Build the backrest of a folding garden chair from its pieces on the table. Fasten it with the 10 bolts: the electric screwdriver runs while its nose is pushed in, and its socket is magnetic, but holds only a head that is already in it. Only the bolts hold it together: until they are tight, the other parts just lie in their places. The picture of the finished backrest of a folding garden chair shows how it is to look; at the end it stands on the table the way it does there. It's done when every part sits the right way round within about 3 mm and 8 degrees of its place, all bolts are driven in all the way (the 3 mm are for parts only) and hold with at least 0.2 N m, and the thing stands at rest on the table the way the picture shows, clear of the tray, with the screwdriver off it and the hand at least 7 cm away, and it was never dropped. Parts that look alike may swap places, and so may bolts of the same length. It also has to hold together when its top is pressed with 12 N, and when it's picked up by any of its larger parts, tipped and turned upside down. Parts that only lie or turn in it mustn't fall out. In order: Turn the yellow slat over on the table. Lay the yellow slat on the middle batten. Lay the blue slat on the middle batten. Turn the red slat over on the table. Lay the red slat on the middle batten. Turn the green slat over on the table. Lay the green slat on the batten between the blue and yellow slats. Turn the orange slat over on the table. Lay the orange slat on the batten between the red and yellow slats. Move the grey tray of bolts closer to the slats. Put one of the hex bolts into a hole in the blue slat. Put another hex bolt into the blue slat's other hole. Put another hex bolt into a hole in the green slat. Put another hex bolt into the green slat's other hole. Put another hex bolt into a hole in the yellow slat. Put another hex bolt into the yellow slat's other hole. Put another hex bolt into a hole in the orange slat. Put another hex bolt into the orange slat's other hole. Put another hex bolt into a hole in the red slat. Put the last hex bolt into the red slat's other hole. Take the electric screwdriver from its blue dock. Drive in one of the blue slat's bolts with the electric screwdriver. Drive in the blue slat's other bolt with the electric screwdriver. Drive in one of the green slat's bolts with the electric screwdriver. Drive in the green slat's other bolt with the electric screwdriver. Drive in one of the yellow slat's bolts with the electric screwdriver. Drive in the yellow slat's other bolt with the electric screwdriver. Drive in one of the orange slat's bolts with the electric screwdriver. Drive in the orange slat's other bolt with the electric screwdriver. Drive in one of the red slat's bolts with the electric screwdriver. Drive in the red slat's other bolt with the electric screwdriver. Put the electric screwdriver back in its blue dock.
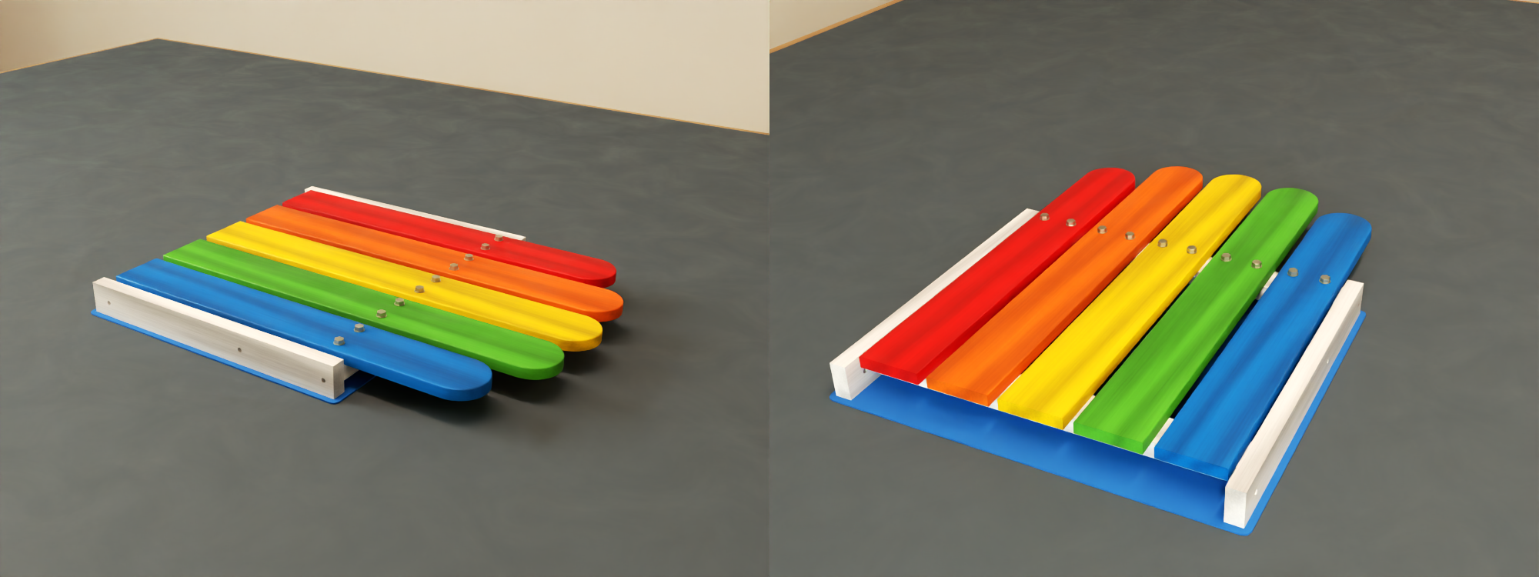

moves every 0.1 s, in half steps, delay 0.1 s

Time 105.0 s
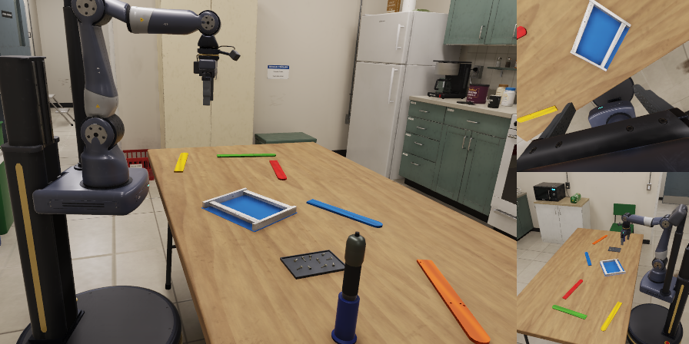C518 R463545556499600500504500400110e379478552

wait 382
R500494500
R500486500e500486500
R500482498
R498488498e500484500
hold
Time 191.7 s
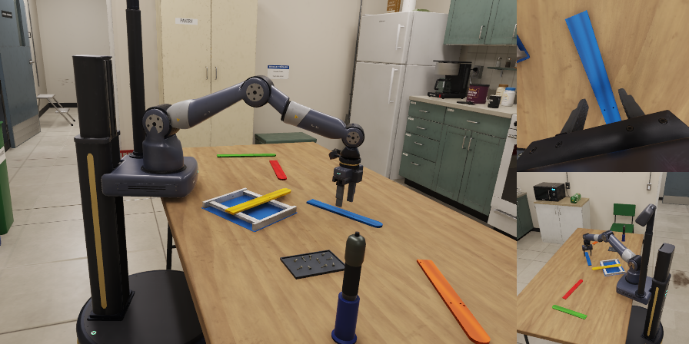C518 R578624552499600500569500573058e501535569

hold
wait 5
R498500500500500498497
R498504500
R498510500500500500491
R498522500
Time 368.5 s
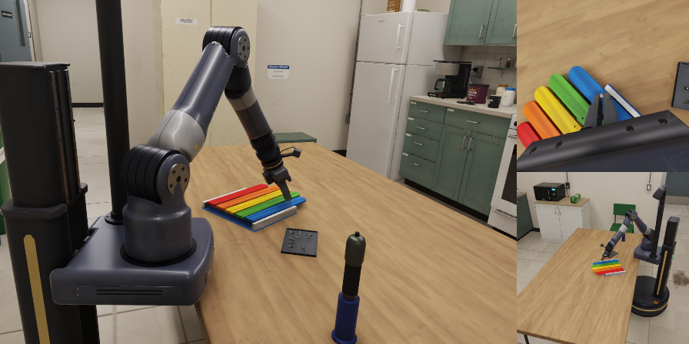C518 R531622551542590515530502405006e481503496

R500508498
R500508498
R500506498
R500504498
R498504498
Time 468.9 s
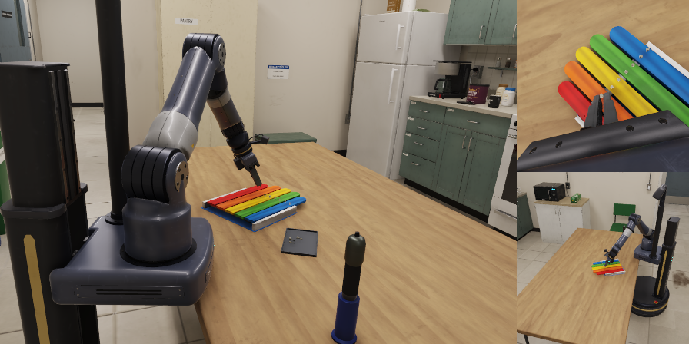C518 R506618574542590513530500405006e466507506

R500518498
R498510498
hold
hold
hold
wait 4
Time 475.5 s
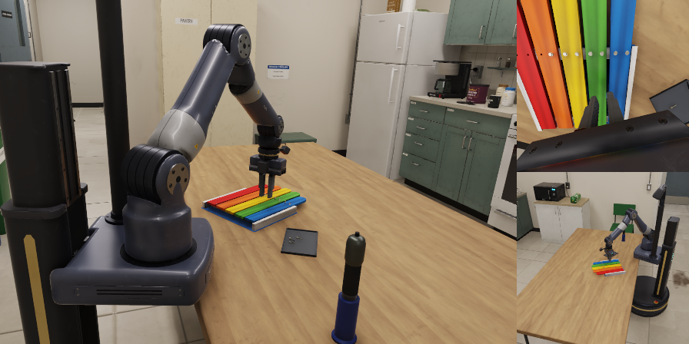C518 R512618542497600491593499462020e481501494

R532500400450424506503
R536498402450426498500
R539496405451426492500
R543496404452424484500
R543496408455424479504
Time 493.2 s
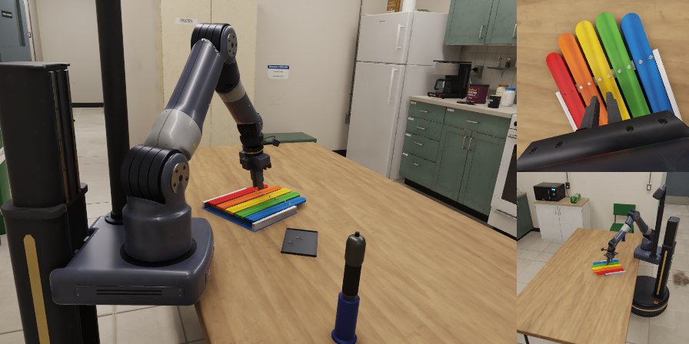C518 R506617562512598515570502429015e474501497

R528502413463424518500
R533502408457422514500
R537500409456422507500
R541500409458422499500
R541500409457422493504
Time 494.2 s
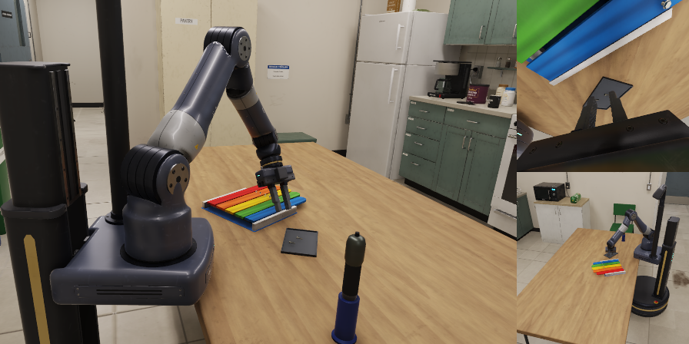C518 R526618515533583456579501561025e481502496

R542502442479434468500
R531512458486446474500
R518524473493462483505
R508530485498478490500
R503532494
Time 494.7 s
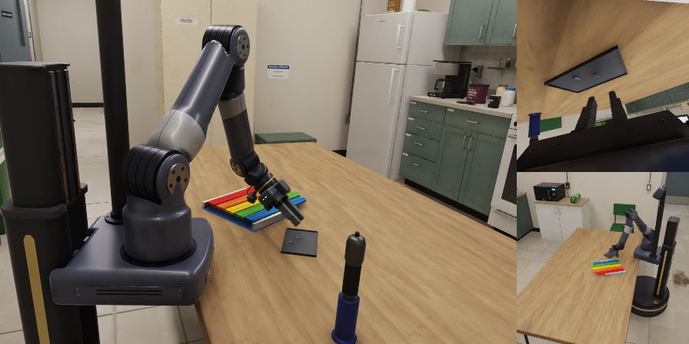C518 R536620501572563472536500593029e481502496

R498526498
R498518500
R498508500500498500500
R500502500
R500500498500500500503
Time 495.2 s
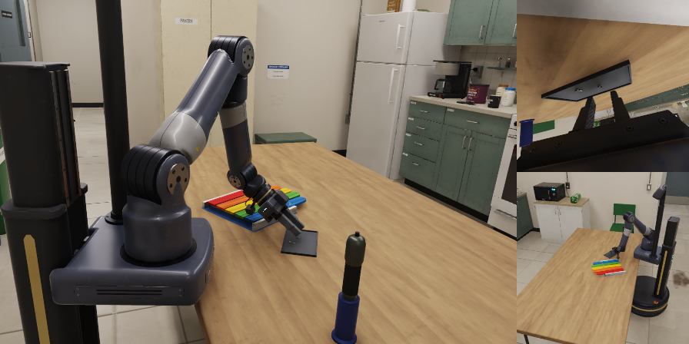C518 R536626501575562475533500595030e484508500

hold
R498498498500500500494
hold
hold
hold
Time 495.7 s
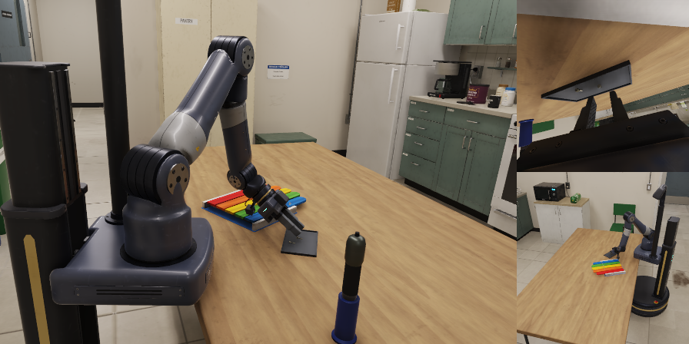C518 R536626501575562475532500595028e484508500

hold
hold
hold
R500500498
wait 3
R498500500500500500493
R498504500500498500500
R498508500500496500490
R498510500500496500500
R496508499
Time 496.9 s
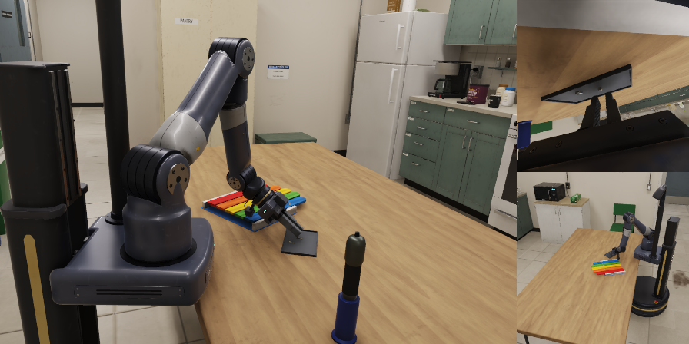C518 R536628501575562476531500595013e484509501

R498508500
R498508498500498500500
R500508498
R500510498500500500503
R500510498
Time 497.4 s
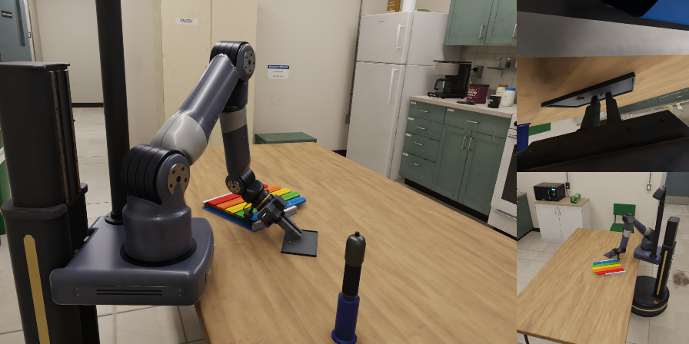C518 R536630501575562477529500596014e485511502

R500500498500500500496
hold
hold
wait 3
R498500498500500500488
hold
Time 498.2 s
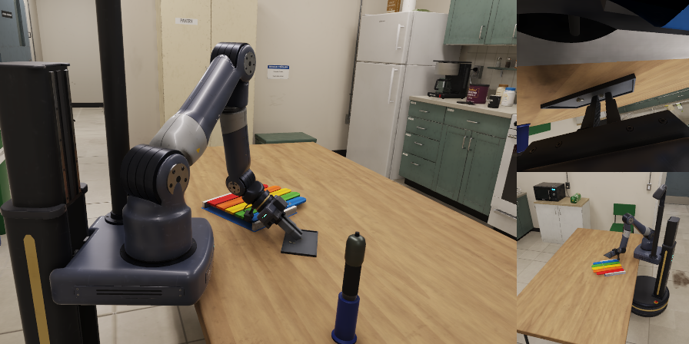C518 R536631501576561477530500596012e485511503

hold
hold
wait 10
R498494500
R498486500502500502500
R498472500
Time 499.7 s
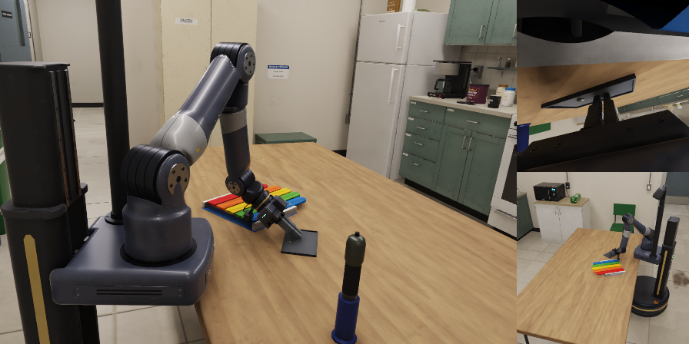C518 R536630501576561476530500596006e484511503

R498460502502506502500
R492458513503516507500
R482462525506530513500
R471476542511548522500
R460488559518562529500
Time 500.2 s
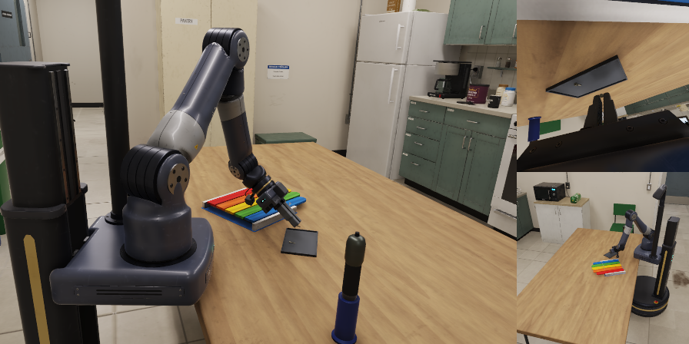C518 R533621504568566469541499591006e480503497

R448492573525574532500
R443494580532580531500
R444496584536580526500
R448496589539580520500
R452494590542580515500
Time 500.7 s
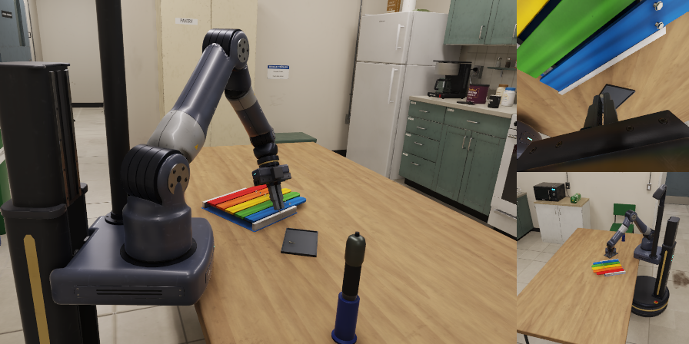C518 R520619524521589459590499544006e481504498

R455494592543580509500
R457492594546582501500
R459492593546582493500
R461490591543582486500
R466490590539580482500
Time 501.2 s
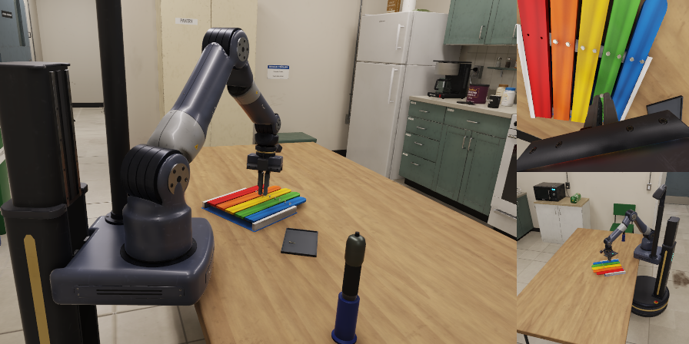C518 R508617550498600494595500470006e480503497

R471490582534574479500
R474490573528570476500
R477492569525566471500
R478496563521562471500
R482506552516550476500
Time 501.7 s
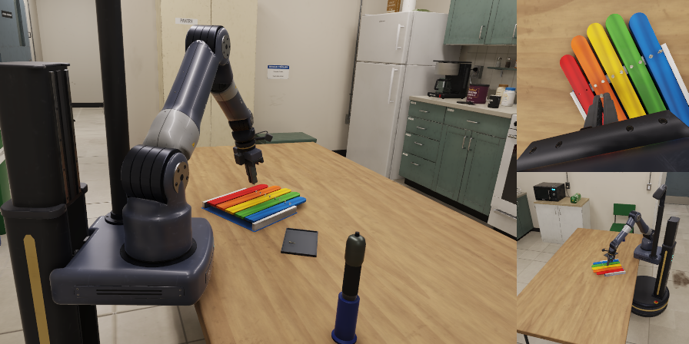C518 R500615573524596516555500416006e468503502

R488516535509534483500
R495524517506518491500
R499528504503506496500
R500524498
R500516498
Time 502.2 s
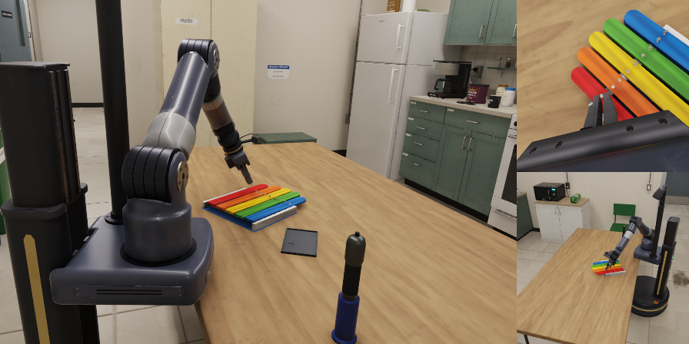C518 R497619581542590514530502405006e462511510

R500506498
hold
hold
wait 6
R500500498
R500504498
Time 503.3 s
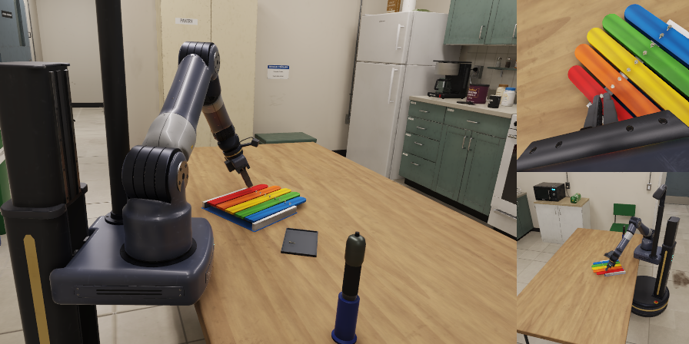C518 R497622581542590514530501405006e462512511

R500510498
R498510498
R498508498
R500506498
R502504498
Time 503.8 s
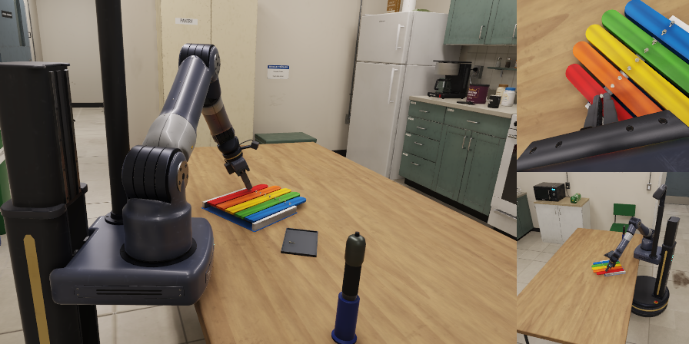C518 R497624581542590514530501405006e462513512

R500504498
hold
R500502498
R500500498
hold
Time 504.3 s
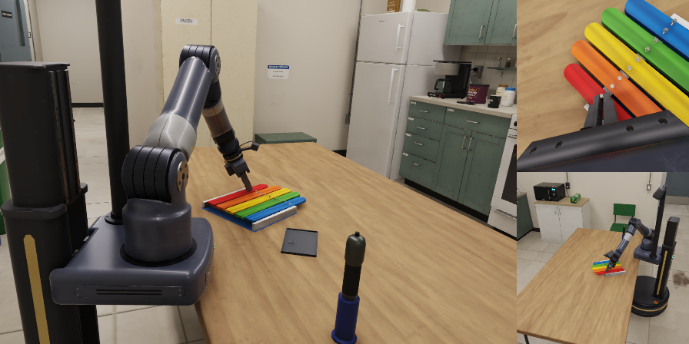C518 R498625581542590514530501405006e462514513

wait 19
R500500498
hold
R500500498500500500515
R500500498500500500504
hold
R500494498
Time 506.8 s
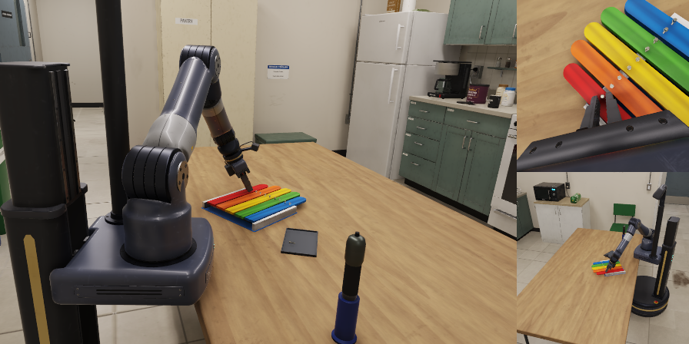C518 R498626581542590514530501405010e462514513

R500486498
R501476496
R501468494500496502500
R503468482497484508500
R507470467494470513503
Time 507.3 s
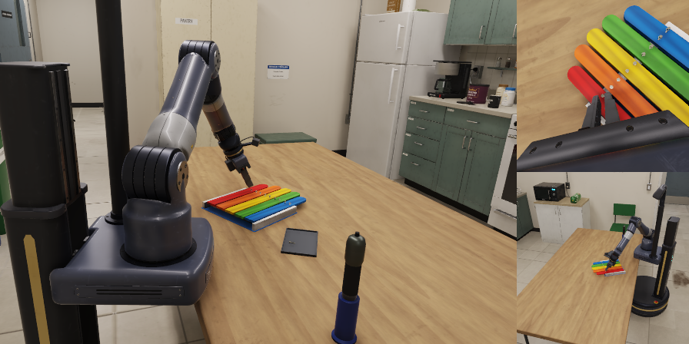C518 R498620580540590515532501405010e462511510

R510480447489456520500
R514492433484444526500
R518500426478436527500
R519502418474432524500
R520502412470428522505
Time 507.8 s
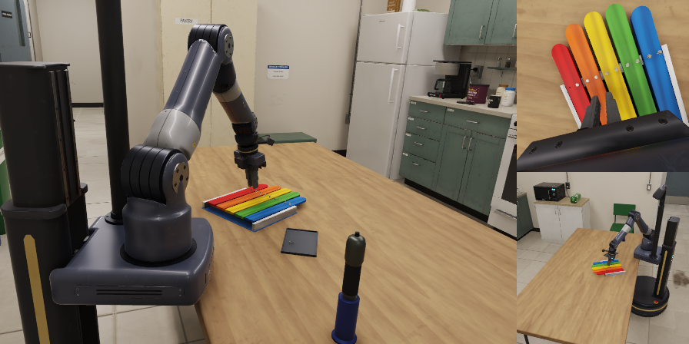C518 R501617564512598514573500431013e471501499

R525502405464422521500
R528502401459420514500
R533504396456420507500
R534502398457422501504
R538500397456420495500
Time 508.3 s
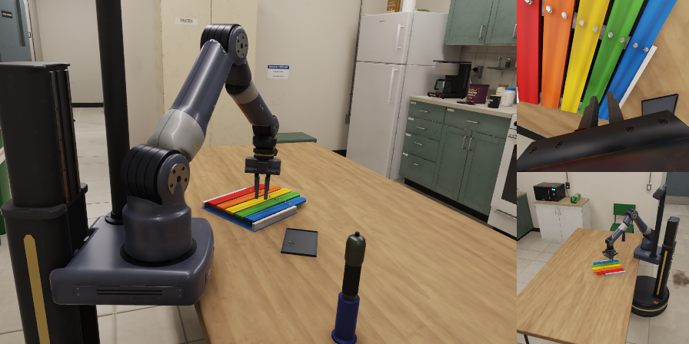C518 R508618538499598481600500497022e480501495

R540498399457420489500
R541498403460420482500
R547496404463418476504
R549496408466420470500
R550496415471422465500
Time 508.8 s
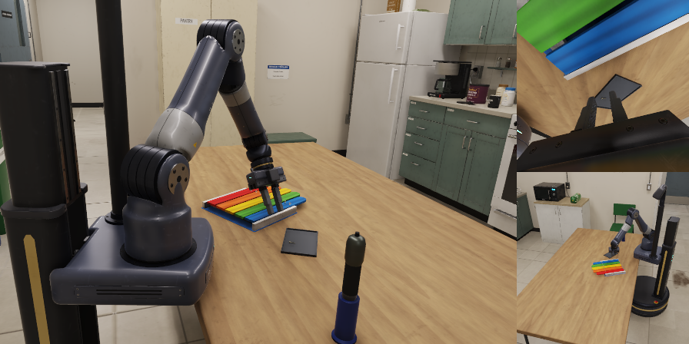C518 R520618511536583459575500566026e478499494

R542498428479428466500
R534502439484436471500
R525514457492452476500
R517526472497466483505
R506532487497482491500
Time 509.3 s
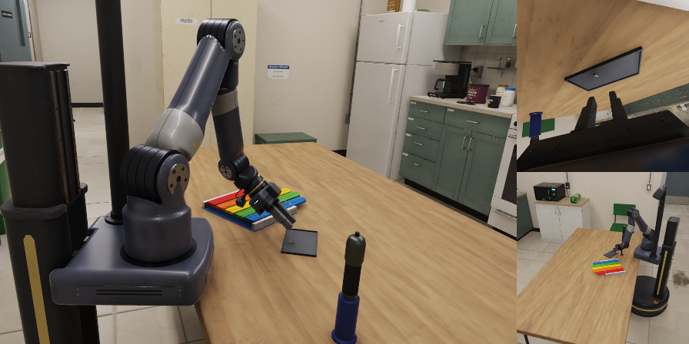C518 R530620494574564478528500596027e478499493

R501532494499492496497
R498524498
R498514500
R500506500
hold
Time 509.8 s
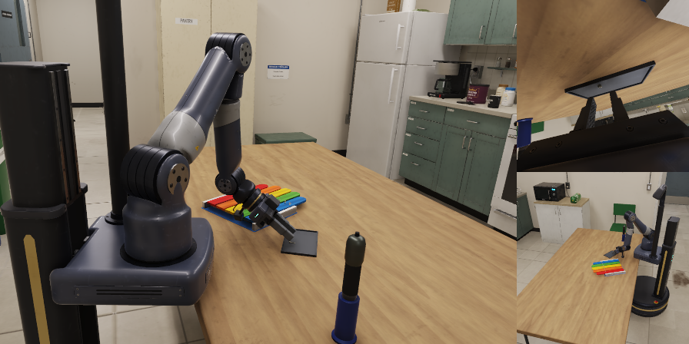C518 R530626493577561482522500597028e482506499

hold
hold
hold
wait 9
R498500498500500500492
R498504500500496500500
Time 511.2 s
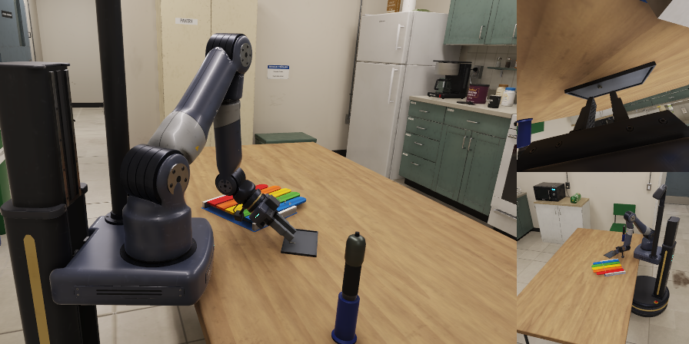C518 R530627493577561482522500597028e482506499

R498508500502494500488
R498508498502494500500
R498508498500494500500
R500508500
R500510500500498500500
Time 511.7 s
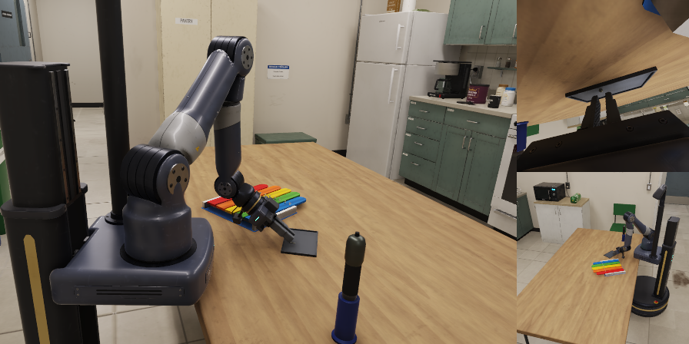C518 R530628493578561486518499598013e483508501

R500510498
R500508498
R500508498
R498508498
R498500498
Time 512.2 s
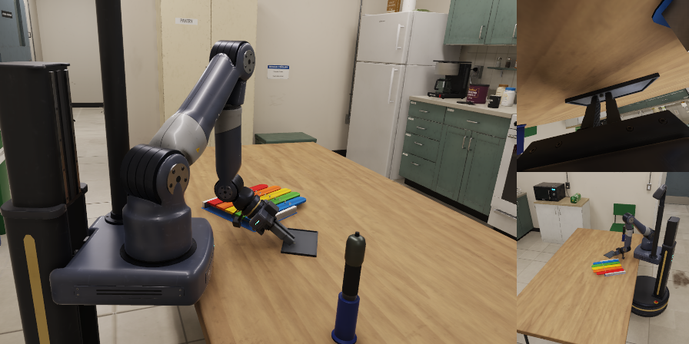C518 R530631494578561487517499599013e484510502

hold
hold
hold
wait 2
R500500498500500500487
hold
